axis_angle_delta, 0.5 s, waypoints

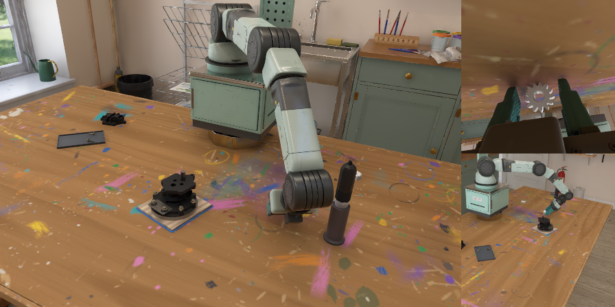R 354 287 21, -61 -35 -72, 50 -87 0, 50. Camera 1057 463 545, -80 -37 -47, -43 90 3

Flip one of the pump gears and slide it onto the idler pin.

position: -0.8 -0.4 0.8; rotation: 0.49 -0.87 -0.01 33.2
